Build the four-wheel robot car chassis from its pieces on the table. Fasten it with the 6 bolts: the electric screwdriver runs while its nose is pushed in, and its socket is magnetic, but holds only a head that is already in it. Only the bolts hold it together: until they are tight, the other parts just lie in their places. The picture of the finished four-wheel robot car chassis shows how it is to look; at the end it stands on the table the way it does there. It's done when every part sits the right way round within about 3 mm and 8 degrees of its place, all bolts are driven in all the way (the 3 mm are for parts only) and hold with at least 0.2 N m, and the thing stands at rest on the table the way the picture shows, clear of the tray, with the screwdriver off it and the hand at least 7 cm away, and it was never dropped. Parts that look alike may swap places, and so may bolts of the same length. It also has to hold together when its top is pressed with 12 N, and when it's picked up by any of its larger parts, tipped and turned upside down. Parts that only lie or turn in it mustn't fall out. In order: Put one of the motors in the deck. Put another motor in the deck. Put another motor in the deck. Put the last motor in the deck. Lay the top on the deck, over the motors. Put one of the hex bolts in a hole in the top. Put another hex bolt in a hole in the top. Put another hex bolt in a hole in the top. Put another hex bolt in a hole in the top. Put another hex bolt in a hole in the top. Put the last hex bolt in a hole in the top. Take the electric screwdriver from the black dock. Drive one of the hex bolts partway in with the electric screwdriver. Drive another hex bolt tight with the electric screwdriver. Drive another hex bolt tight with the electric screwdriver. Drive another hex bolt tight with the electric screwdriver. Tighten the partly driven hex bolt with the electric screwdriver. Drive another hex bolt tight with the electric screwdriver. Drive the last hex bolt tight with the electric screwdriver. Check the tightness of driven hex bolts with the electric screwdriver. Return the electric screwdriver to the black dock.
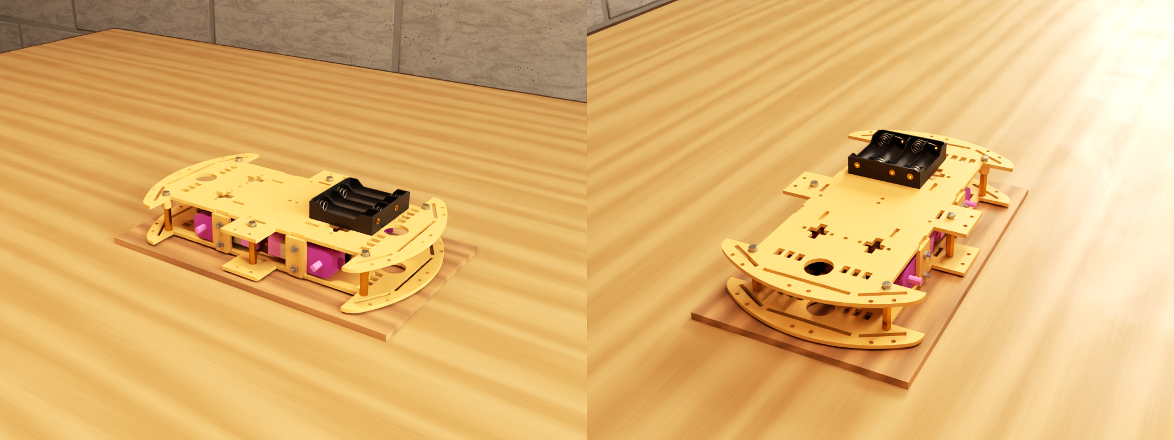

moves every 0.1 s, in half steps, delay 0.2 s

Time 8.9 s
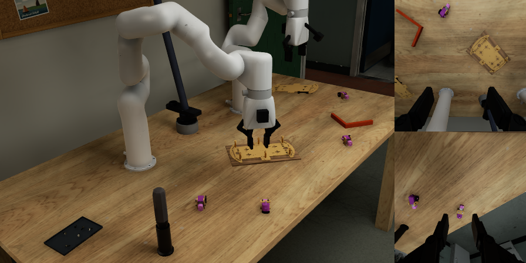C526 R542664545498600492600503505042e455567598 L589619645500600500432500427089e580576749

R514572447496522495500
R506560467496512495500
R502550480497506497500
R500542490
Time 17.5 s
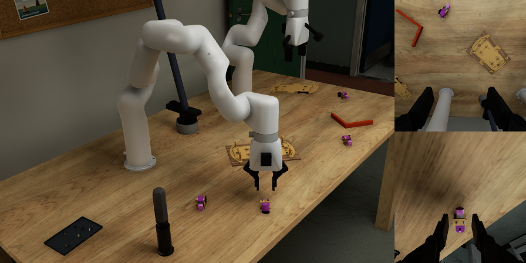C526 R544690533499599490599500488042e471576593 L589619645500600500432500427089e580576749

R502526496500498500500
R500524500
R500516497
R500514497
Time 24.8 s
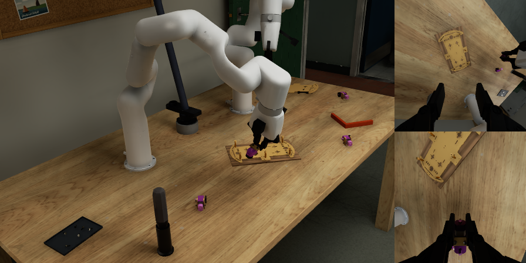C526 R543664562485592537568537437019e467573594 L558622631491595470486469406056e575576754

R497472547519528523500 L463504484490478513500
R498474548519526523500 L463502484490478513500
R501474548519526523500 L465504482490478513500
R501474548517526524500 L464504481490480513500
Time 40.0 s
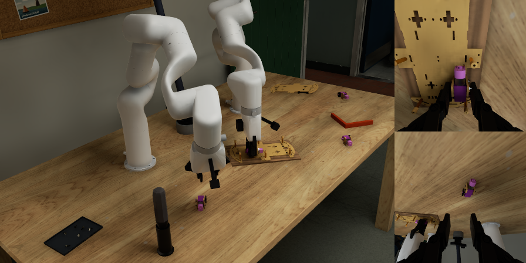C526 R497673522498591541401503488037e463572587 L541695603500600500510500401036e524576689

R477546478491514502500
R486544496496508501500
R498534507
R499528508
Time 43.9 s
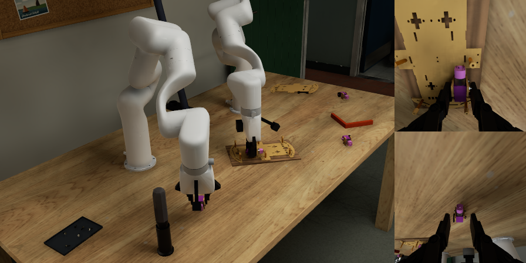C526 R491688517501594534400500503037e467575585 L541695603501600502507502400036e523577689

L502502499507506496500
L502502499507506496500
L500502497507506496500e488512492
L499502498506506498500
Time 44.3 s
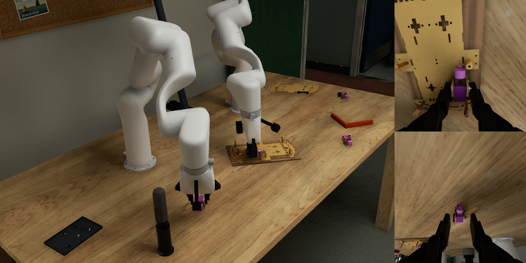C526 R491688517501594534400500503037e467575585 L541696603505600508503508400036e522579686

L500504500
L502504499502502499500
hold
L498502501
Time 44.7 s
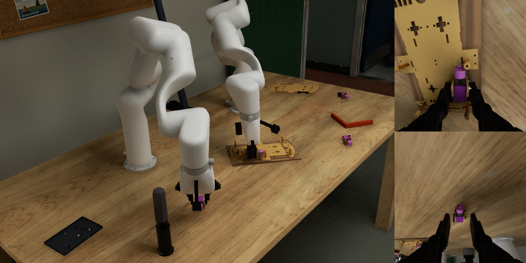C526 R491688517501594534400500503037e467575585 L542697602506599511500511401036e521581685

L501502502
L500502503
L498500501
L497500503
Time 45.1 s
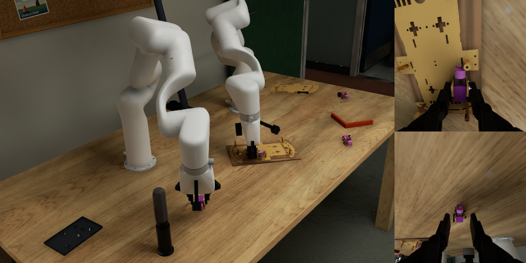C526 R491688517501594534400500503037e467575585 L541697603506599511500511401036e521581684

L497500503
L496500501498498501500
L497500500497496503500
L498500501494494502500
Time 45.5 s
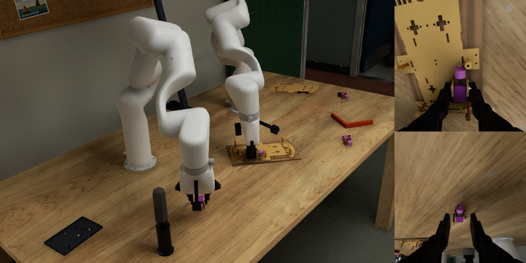C526 R491688517501594534400500503037e467575585 L541697603506599511500511401036e521580685

L498500501493492504500
L500500503491492505500
L500500503491492505500
L500500503491492505500
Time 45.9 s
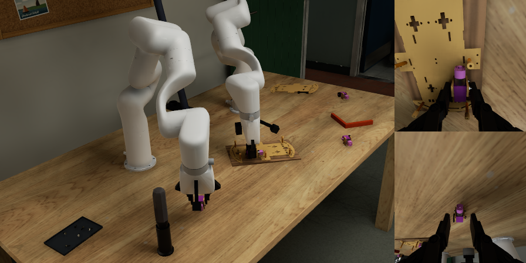C526 R491688517501594534400500503037e467575585 L541697603504600507504507400036e521579686

L501500502493494504500
L503500500497496503500
hold
L500502500
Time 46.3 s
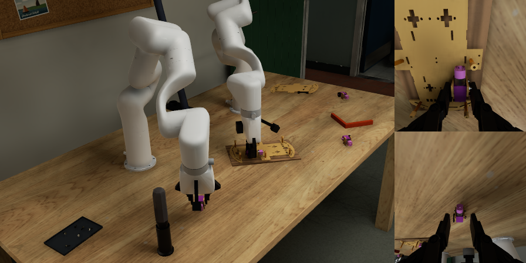C526 R491688517501594534400500503037e467575585 L541697603500600501509501400036e523577688

hold
hold
hold
hold
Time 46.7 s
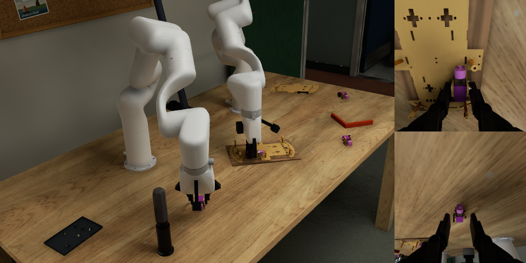C526 R491688517501594534400500503037e467575585 L541697603500600501509501400036e523577688

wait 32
L500500500500500500514
hold
hold
hold
hold
hold
hold
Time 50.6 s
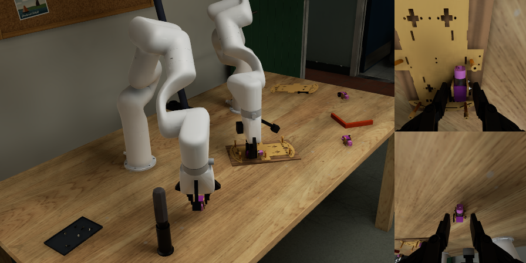C526 R491688517501594534400500503037e467575585 L541697603500600501509501400050e523577688

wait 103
R500508503
R502522509500502500500
R503536513
R501540514500502500500
R499534511
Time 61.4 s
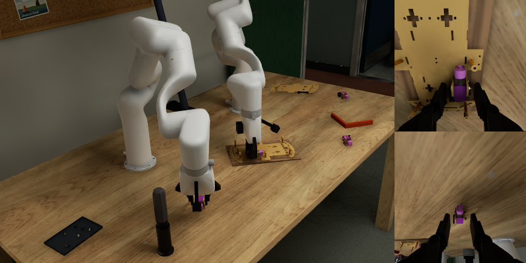C526 R491691518501594534400500504037e468576584 L541697603500600501509501400050e523577688

R501524507
R501520507
R499516506
R500510503
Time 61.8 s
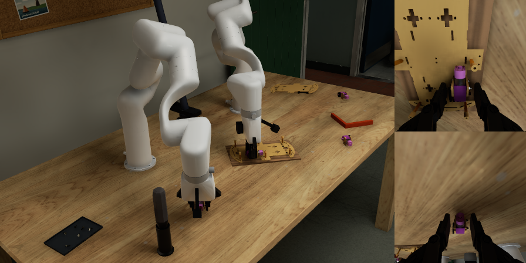C526 R491697520501594534400500504037e470578584 L541697603500600501509501400050e523577688

R500508503
hold
hold
R500500500
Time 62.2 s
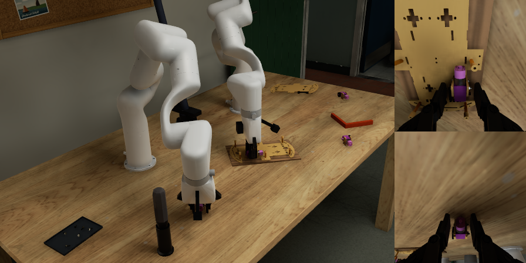C526 R491700521501594534400500504037e471578583 L541697603500600501509501400050e523577688

R500502500500500500464
hold
hold
hold
hold
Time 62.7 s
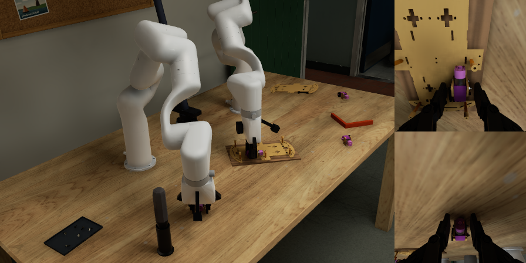C526 R491700521501594534400500504031e471578583 L541697603500600501509501400050e523577688

hold
hold
hold
hold
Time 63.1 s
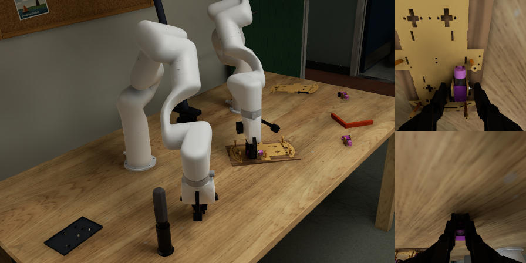C526 R491700521501594534400500504015e471578583 L541697603500600501509501400050e523577688

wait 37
R500488500 L500492500
R499472498e492490512 L500476500
R502448499 L502458499
R503434503 L500446500500500500506
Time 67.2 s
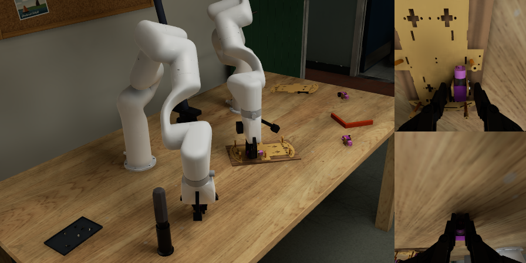C526 R491698521501594534400500504015e470577584 L541696603500600501509501400050e523576689

R507422512501494494500 L500442500498498504500
R514422527504486486500 L503442497495492512500e525478531
R522434536505480478500 L509454498494488521500
R525452537505476475500 L503468497492488528500
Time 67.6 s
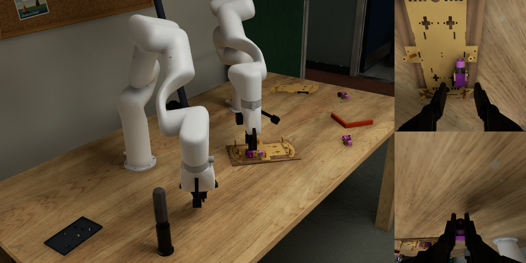C526 R491687522503594534400502503015e463572588 L540687603499600500510500400051e526573694

R525462537506474472500 L503478497490486529500
R525468537504474471500 L505480496490486529500
R524470535502476470500 L502482499493488529500
R526468538502476470500 L504482499494486531500
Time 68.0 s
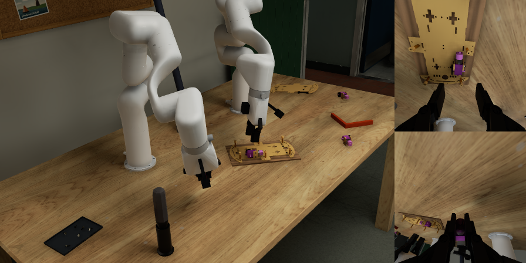C526 R497674530514591539404521485015e448566592 L542678603480598492521496402056e534569699

R528470537502476470500 L506482498494486531500
R526476535500478469500 L505484496494488531500
R526476535497478468500 L506482498494488531500
R526476538496478470500 L506482498494488531500
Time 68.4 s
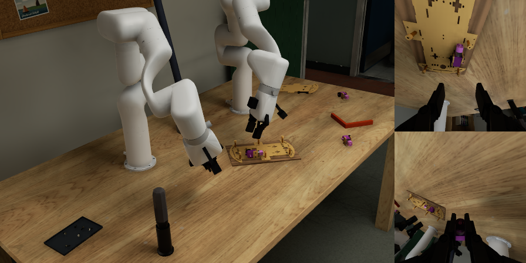C526 R502668538526586543415542469015e439564594 L543675602461591485530498405056e538568699

R527474540496478470500 L506480498495488532500
R528474537495478468500 L506480498495488532500
R526474535495480468500 L507480496497490531500
R525476537495480468500 L510482497497490531500
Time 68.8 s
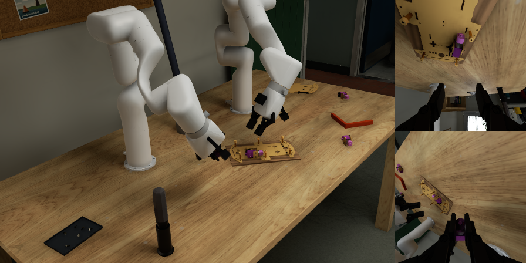C526 R508663546538581545432558455015e430564596 L544671602444580478539502408056e541569699

R525474537492480468500 L510482497498490533500
R526472538491480466500e450506499 L510484500498490533500
R525474539492482468500 L509482498498492533500
R523474538491484466500 L511484501499492534500
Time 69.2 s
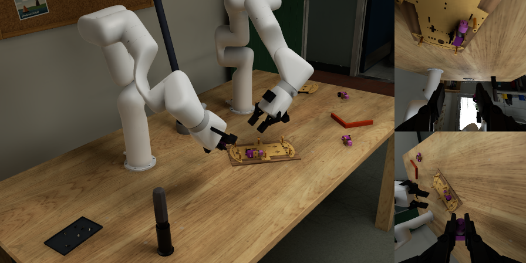C526 R513658554549573548454568443015e421565597 L545667601429565472544510411056e544570695

R525472537489484468500 L512482498499492534500e509518467
R525472537487484469500 L513482497499494534500
R525472537486484467500 L512482495499494534500
R525474537488486466500 L514484499499494534500
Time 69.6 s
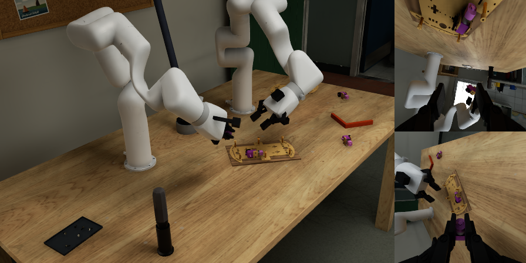C526 R518653561558565549476571434015e414566596 L547664601419549467546518413056e546572691

R525474539486488467500 L509482498501496533500
R523474538486488467500 L512482498501496533500
R525474537483488467500 L512482498499498534500
R525476537483490467500 L512484498501498536500
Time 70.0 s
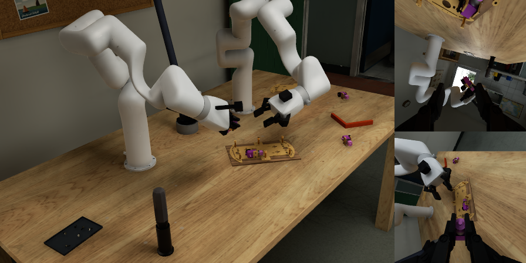C526 R524647570568554550503566425015e404569595 L550659600411526464544531415056e551577683

R527472540483490467500 L510480497501498536500
R530472543484492471500 L511478494502500534500
R530476543487494477500 L506480492501500530500
R529484538493498485500 L494480489501500523500
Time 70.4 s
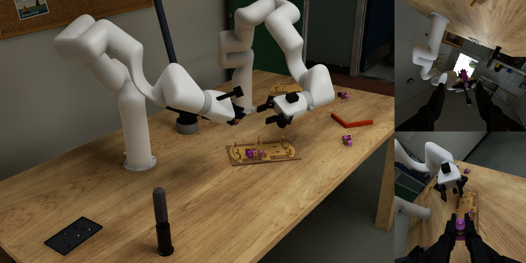C526 R529642576574545550521555419015e400572592 L552656599408507462537540416056e555581679

R524494527496500493500 L484484490500500513500
R522502518497500497500e516496482 L482494491501500507500
R520506512 L482498494
R516506507 L483500496
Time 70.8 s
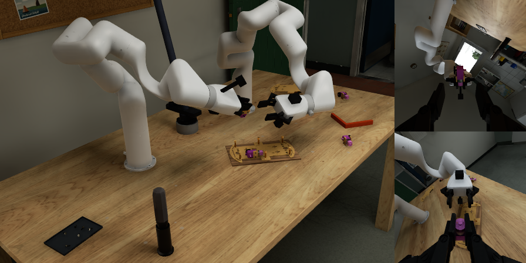C526 R535639584578539549529546416015e400573588 L551651597408492462530546417056e558584676

R509506505 L489498496
R504502502
hold
hold
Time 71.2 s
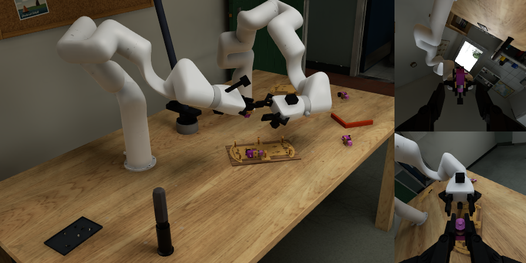C526 R538640586578539549529546416015e403572586 L549651596408491462530546417056e557584676

hold
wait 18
L493500495
L478498489500502497500
L465496485
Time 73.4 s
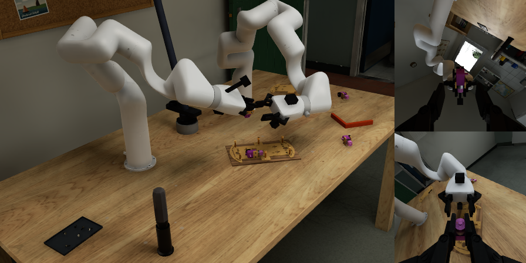C526 R538640586578539549529546416015e403572586 L548651596408491462530546417056e557584676

L462494485
L469498487e480496501
L473498489
L478500492
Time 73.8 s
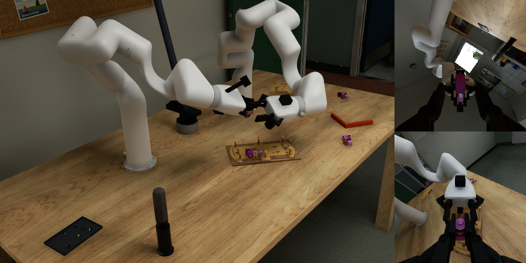C526 R538640586578539549529546416015e403572586 L542650593407492463530546416056e555583677

L486500496
L486498496
L492500496
L495498497
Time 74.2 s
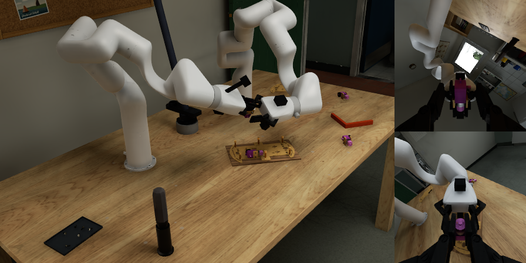C526 R538640586578539549529546416015e403572586 L538650592407492463529546416056e552582677

hold
hold
L500500500499500498460
L500500500499500498460
L500500500500500500460
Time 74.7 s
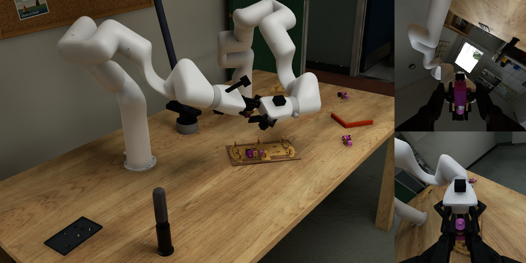C526 R538640586578539549529546416015e403572586 L537650591407492463530546416056e551582677

hold
L500500500500500500460
L500500500500500500461
hold
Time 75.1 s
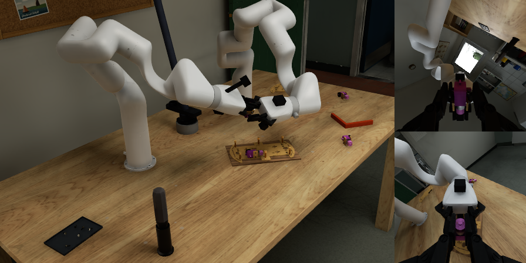C526 R538640586578539549529546416015e403572586 L537650591407493463530546416036e551582677

hold
hold
hold
hold
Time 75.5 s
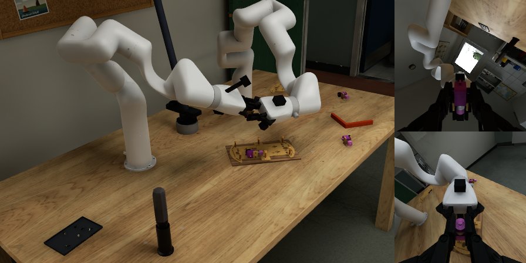C526 R538640586578539549529546416015e403572586 L537650591407493463530546416035e551582677

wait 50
R500500500500500500519
hold
hold
hold
hold
hold
R499500498
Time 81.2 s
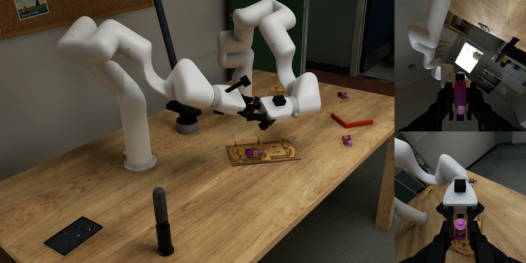C526 R538640586578539549529546416034e403572586 L537650591407493463530546416035e551582677

R488494492
R472486482500500500522
R455478470
R442474464
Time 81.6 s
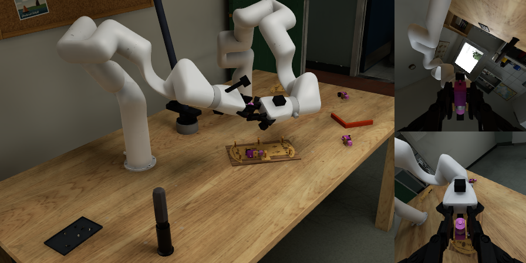C526 R537640586578539549529546416034e401572587 L537650591407493463530546416035e551582677

R433468449
R425466437 L501502502
R422468424 L509510505499500493500
R426472426 L522520511499500486500
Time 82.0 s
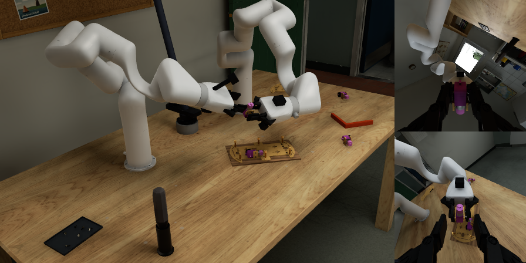C526 R524633576579539548529546416056e387578597 L537650591407493463530546416035e551582677

R425472422 L527522511498500476500
R427474423 L524524511499500467500
R437478435 L520522509498502463500
R447480445 L520524509500502462500
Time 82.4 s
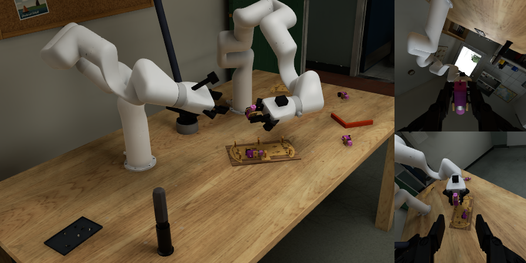C526 R510628562579539548529546416056e385580603 L540654593407501463534542416035e552581678

R461486459 L520520509500504462500
R473490470 L519518510500504462500
R486496483 L522520511500506462500
L522522511500506462500
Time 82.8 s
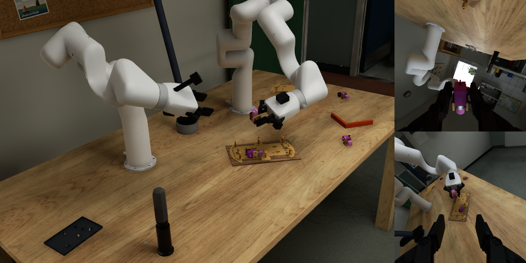C526 R499624551579539548529546416056e385580603 L545658595410525464543531415035e549577683

R500500500 L522520511500508462500
L522520511501508463500
L522522511501508463500e482488520
L520522512502508462500
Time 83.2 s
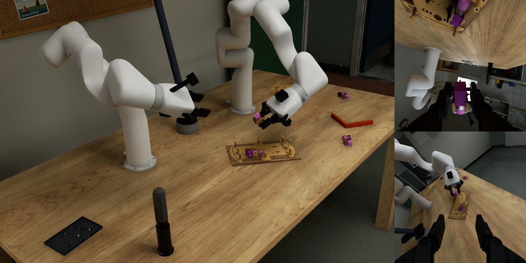C526 R497623549578539549529546416056e386579603 L550663598420551468545516412035e546573689

L522522511502510462500
L523520509504512463500
L519522510504512463500
L519520510504512463500
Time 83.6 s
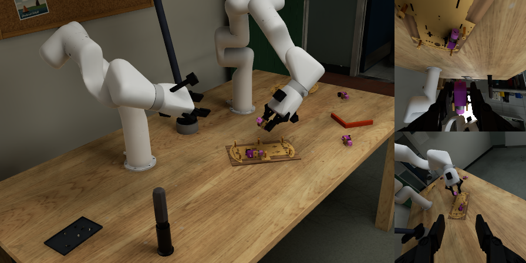C526 R497623549578539549529546416056e386579603 L555668600435571474542505409035e543571693

L522520511505512465500
L519522510505514465500
L518522509505514465500
L516524510508514465500
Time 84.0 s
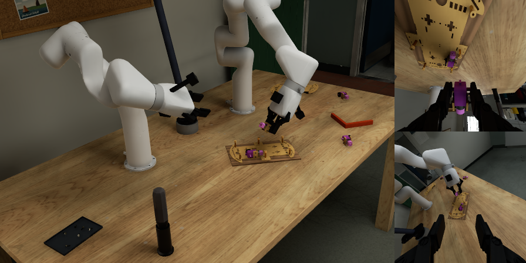C526 R497623549578539549529546416056e386579603 L559672602453586481534498406035e541570695

L518524509508514465500e475504495
L518526509511516466500
L516528507511516466500
L516530507511514466500
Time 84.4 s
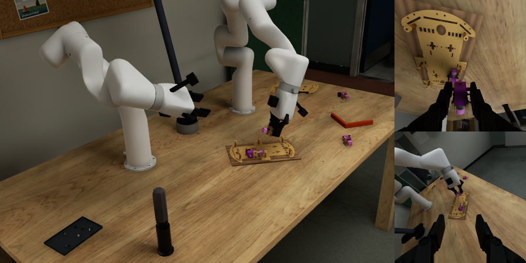C526 R497623549578539549529546416056e386579603 L563677604474596489523495403035e536571695

L514538507510514471500
L509546505508512475500
L505544503506506485500
L498540501
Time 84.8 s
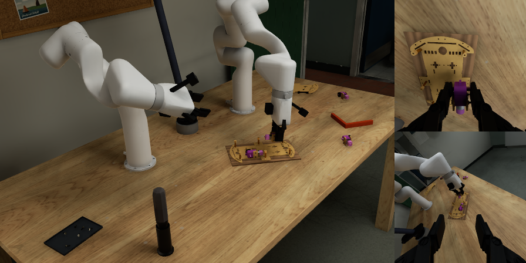C526 R497623549578539549529546416056e386579603 L566684606495600498512499401035e531573691

L501532502
L501526502
L498518501
L501514502
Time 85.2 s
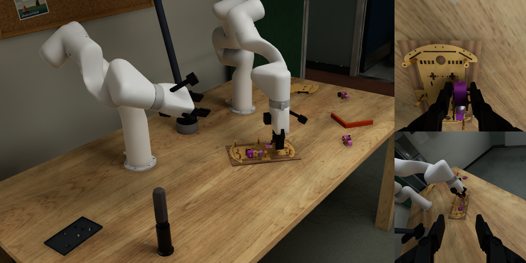C526 R497623549578539549529546416056e386579603 L567691606500600501510501401035e529576688

L499508498
L499506498
L500504500
L500502500
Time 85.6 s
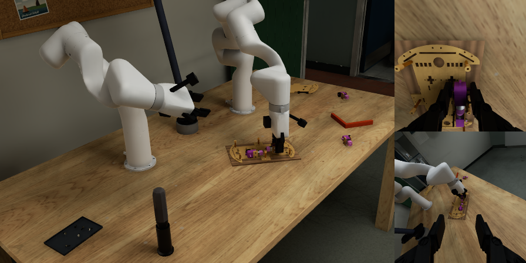C526 R497623549578539549529546416056e386579603 L567695606500600500510500401035e529577686

hold
hold
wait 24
L500502500501498502500
L499502498504496502500
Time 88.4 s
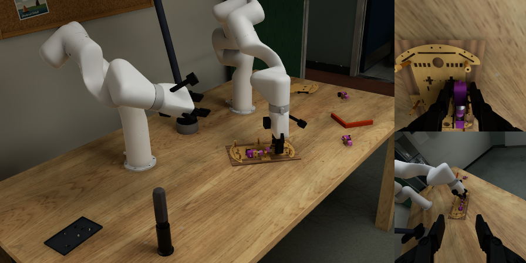C526 R497623549578539549529546416056e386579603 L567695606500600500510500401035e529577686

L500502497505494503500
L499502496507494505500
L502502499507494505500
L497500497507494505500
